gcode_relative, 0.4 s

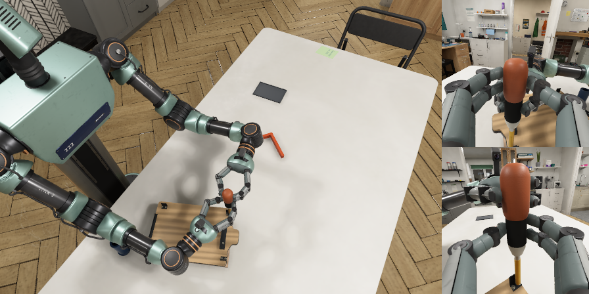R 622 57 211, 19 98 5, 98 -19 1, 22, tips 0 -18 144, 12 21 146, -12 21 146. L 623 68 257, 16 -99 -1, -99 -16 0, 27, tips 0 22 144, 12 -22 146, -12 -22 146. Base. Camera 833 -250 1088, -32 46 -83, 86 51 -5

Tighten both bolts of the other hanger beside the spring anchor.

T1 G91 G1 X0.3 Y-0.2 Z-6.4 A0.0 B0.0 C0.0 S7.7
T2 G91 G1 X-0.5 Y0.8 Z-7.6 A0.0 B0.0 C0.0 S12.2
